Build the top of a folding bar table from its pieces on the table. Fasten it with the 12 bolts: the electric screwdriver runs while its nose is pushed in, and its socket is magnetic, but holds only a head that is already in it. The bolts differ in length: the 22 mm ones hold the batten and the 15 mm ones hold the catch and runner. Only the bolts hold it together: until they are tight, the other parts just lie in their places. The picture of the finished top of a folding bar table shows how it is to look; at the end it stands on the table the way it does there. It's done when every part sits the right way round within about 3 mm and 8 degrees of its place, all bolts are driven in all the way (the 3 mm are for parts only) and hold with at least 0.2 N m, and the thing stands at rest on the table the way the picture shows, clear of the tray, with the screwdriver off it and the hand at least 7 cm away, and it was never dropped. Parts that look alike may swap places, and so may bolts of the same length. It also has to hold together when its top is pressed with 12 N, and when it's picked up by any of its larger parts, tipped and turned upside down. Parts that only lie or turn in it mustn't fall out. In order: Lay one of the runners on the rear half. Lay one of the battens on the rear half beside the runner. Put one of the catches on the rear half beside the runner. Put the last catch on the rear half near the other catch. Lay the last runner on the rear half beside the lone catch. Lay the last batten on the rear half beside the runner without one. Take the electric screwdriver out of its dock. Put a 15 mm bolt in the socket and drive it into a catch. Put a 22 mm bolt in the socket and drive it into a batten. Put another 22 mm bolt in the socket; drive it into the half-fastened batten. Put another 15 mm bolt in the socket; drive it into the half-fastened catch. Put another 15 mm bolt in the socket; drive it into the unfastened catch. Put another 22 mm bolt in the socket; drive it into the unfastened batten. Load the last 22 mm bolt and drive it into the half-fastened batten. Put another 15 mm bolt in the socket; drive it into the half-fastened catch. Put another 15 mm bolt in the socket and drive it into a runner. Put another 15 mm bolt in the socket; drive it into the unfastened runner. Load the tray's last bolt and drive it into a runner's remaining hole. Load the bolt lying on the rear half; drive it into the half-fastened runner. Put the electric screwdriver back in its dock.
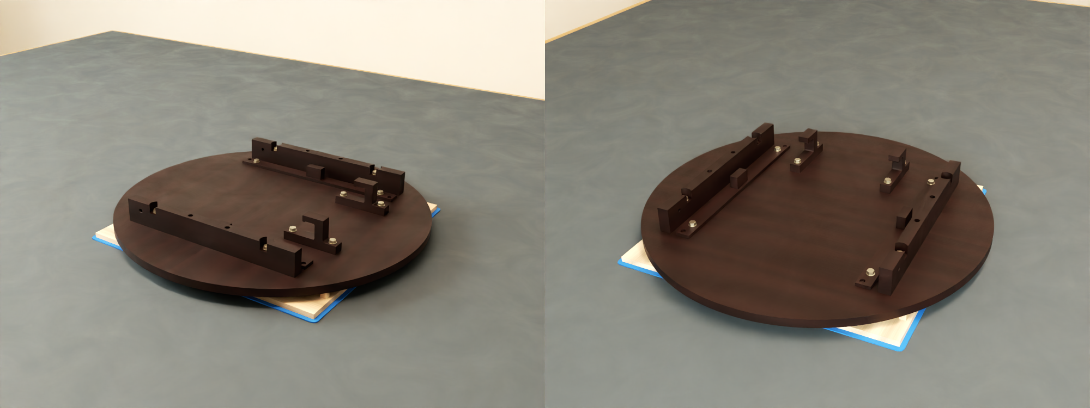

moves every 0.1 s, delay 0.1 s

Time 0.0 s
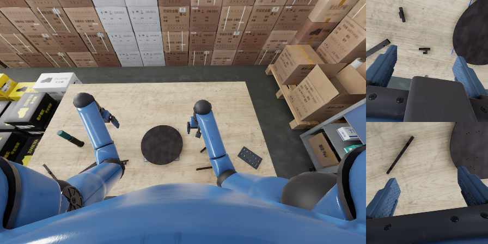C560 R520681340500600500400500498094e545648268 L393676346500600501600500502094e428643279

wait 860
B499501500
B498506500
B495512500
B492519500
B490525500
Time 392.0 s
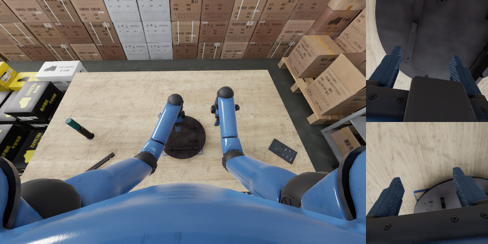C560 R551687365500600500501500400080e552642286 L486692356501600500514500401079e457643280

L459502479500493501500
L458503478499493501500
L458503479499494500500
L457503479500494500500
L457502479500494501500
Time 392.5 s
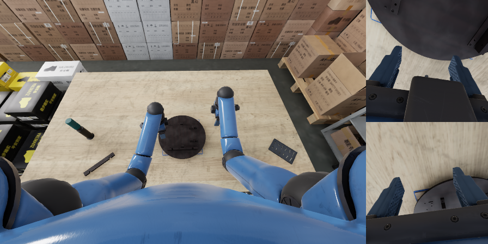C560 R551687365500600500501500400080e552642286 L462694344501600500526500404079e448648265

L457502478500494501500
L457502479500493501500
L459503479500493500500
L460503480500494500500
L460502480499494501500
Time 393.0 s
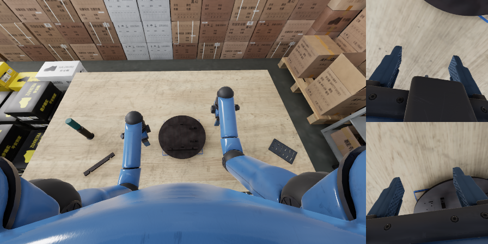C560 R551687365500600500501500400080e552642286 L441695334501600501537501407079e444650255

L459502480499494501500
L458502479500494501500
L457502479500494501500
L457502479500494501500
L457502480500494501500
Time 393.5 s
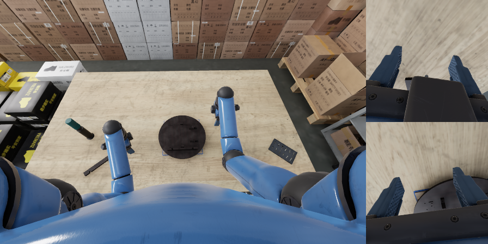C560 R551687365500600500501500400080e552642286 L416696321500600501548500412079e444651247

L458502480500493501500
L457503479500493500500
L456503479500494500500
L456502480499494501500
L458501481499494501500
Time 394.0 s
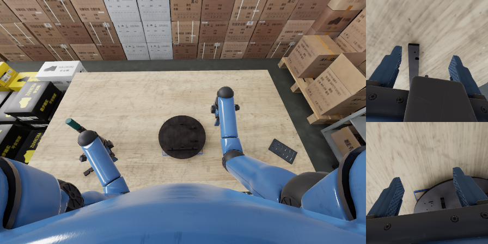C560 R551687365500600500501500400080e552642286 L392698310501600501559500419079e442650249

L462501482500494501500
L469501485500495501500
L479501490
L488501495500499501500
hold
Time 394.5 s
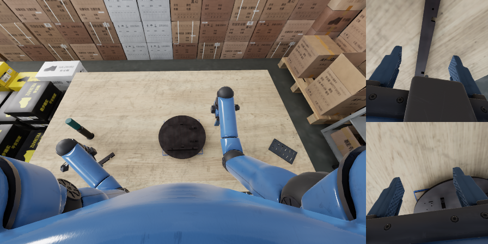C560 R551687365500600500501500400080e552642286 L376698302500600501565501424079e438650252

hold
hold
hold
hold
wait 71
L500502500
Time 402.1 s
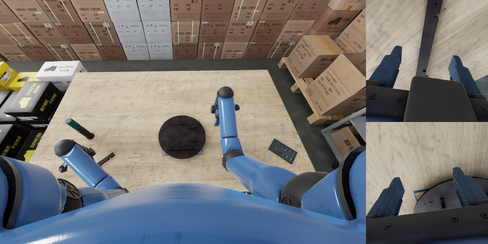C560 R551687365500600500501500400080e552642286 L375699302499600501565501424079e437650252

L500505500500500500462
L500510500
L500516501
L500519501
L500519500
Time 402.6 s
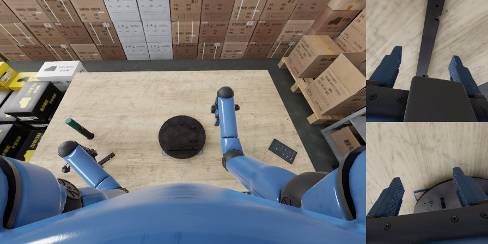C560 R551687365500600500501500400080e552642286 L375705302500600501565501424065e438650252

L500515500
L500511500
L500507500
L500504500
L500502500
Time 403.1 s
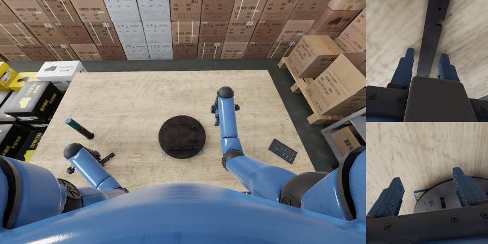C560 R551687365500600500501500400080e552642286 L375711302499600501565501424041e438650251

hold
L500500499
L500500499500500500460
L500500500500500500460
L500500500500500500460
hold
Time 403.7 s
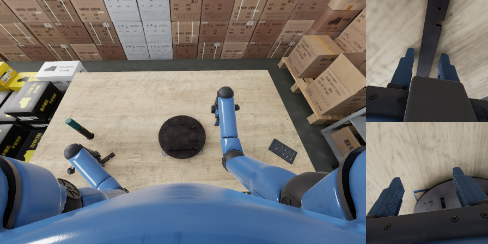C560 R551687365500600500501500400080e552642286 L375712302499600501565501424041e438650251

hold
L500499500500500500468
hold
hold
L500500500
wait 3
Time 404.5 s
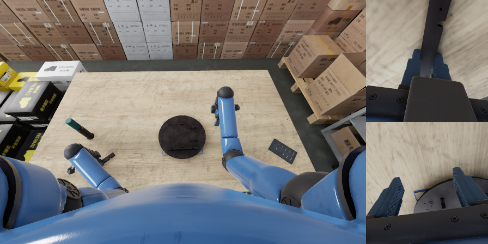C560 R551687365500600500501500400080e552642286 L375712302499600501565501424022e438650251

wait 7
L500498500
L500494500
L501488500
L501482500
L503478501500499500500
L508476505500497500500
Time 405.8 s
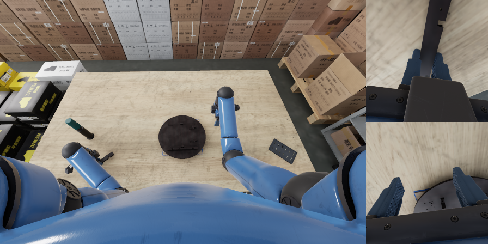C560 R551687365500600500501500400080e552642286 L375705302499600501566501424022e438650251

L518477510501495500500
L528480516501494500500
L534485520502492500500
L537488521503491498500
L540490522504491497500
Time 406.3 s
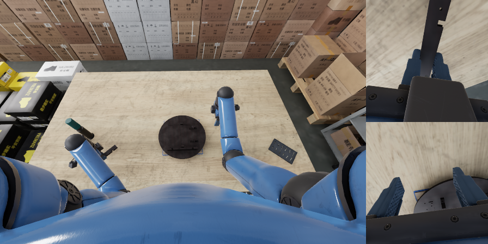C560 R551687365500600500501500400080e552642286 L387695309498600503573503431022e441650249

L543490523504491495500
R497499499500502500500 L544490524504490493500
R493497497499506501500 L545490525504490492500
R485495495498512503480 L545491525503491490500
R476492492497518505500 L543493524502492489500
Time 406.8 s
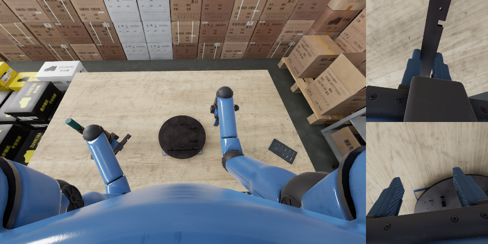C560 R548687364499600499495499400080e551642286 L413689322508599510585499447022e444651248

R468490489494524508500 L542494524501492489500
R462489487492527512500 L544494523500492488500
R460489486490527515500 L546494524499492487500
R459490486488527518500 L546495524497492486500
R461491488487525519500 L544497523496492487500
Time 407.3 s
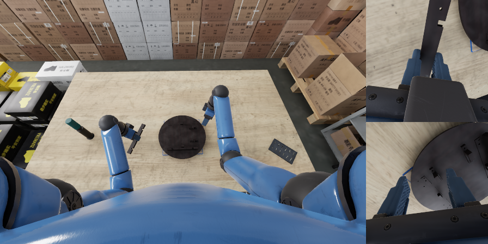C560 R529681358476597491452480414060e550642285 L437686335527595512590479461022e442650255

R463493489486523519500 L542497522495491488500
R464495489485522520500 L542497522494491489500
R463496489484523520500 L544498522492491489500
R463497489483523519500 L545498523491491490500
R463499490483524518500 L545499523491490491500
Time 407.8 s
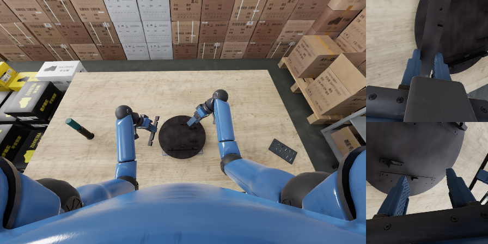C560 R511678352442580485436444447060e550644282 L459685346544590507588459478022e443649264

R466501491484524517500 L541499521492491493500
R469501492486522515500 L535499518493492494500
R475501494489518511500 L527499515494493495500
R483501496492513507500 L519500510496495497500
R491500498496508504500 L511500506
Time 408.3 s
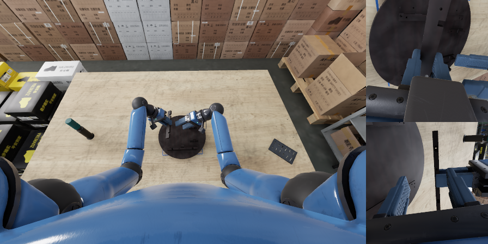C560 R493679348419558495443418492060e550647271 L479685356554584501584446498022e446645276

R497500499
R499500500 L500500501500499500500
hold
hold
hold
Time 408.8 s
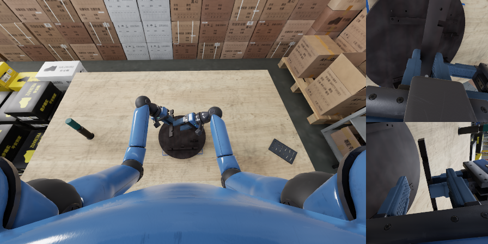C560 R491679347416555499445416499060e550648269 L482685358554584502584446501022e446645278

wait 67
R500500500500500500468
R498501500
R495502500
R491505500500500499500
R487508500500500498500
R485509500500500498500
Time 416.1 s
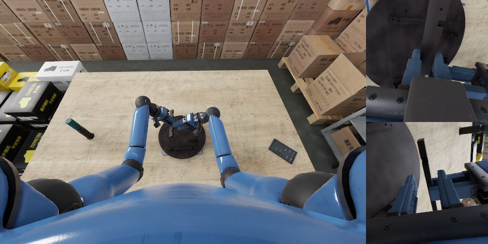C560 R488681347417556498444417499029e549648269 L482685358554584502584446501022e446645278

R486509500500500498500
R489507500
R493505500
R496503500
R498501500
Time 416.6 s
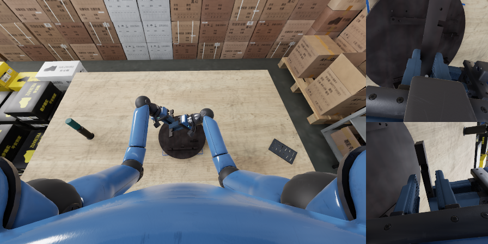C560 R482685348418557498443418499028e547647271 L482685358554584502584446501022e446645278

R499500500
hold
R500500500500500500472
hold
hold
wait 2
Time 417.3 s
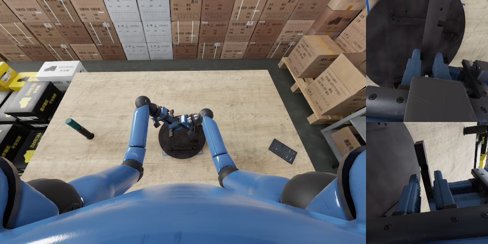C560 R481685348418557498443418499017e547647271 L482685358554584502584446501022e446645278

hold
hold
R500500499500500499500
hold
hold
L500499500
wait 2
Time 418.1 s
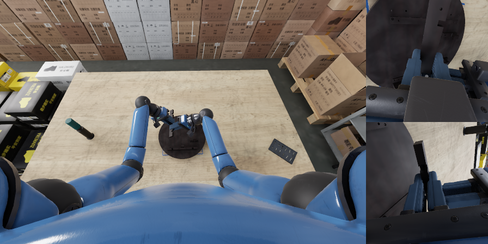C560 R481685348418557498443418499010e547647271 L482685357555584502584445501022e446645278

R500500500
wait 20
L500500500500500500521
hold
hold
hold
hold
